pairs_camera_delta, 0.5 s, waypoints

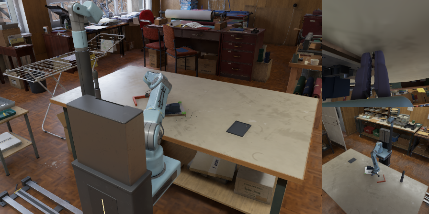R 15 -36 1804, 45 83 31, 17 -43 89, 6. Base. Camera 1543, -2 -90 -44

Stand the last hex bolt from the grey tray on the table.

position x=+0 y=+0 z=+0 grip=+15 | base forward=+0 left=+0 turn_left=+0.0
